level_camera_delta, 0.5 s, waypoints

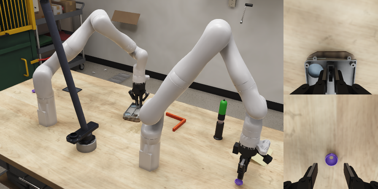R 445 842 983, 0 100 0, -53 0 -85, 52. L 3 866 1616, 1 100 0, 95 -1 -32, 12. Camera 917, 1 45 89, 100 -2 0

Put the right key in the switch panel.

R500500500 L500500500500500500515
